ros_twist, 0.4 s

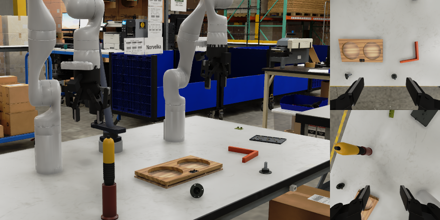R 407 -401 1023, 0 0 -100, -88 -47 0, 64. L 434 151 1070, 0 0 -100, 0 100 0, 85. Camera 1469 -1156 1275, -69 70 -18, 71 71 1

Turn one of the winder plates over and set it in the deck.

right_twist: {linear: {x: -0.023, y: -0.199, z: -0.087}, angular: {x: 0.00, y: 0.02, z: -0.93}}
right_gripper: {position: 0.057}
left_twist: {linear: {x: 0.000, y: 0.000, z: 0.000}, angular: {x: 0.00, y: 0.00, z: 0.00}}
left_gripper: {position: 0.085}
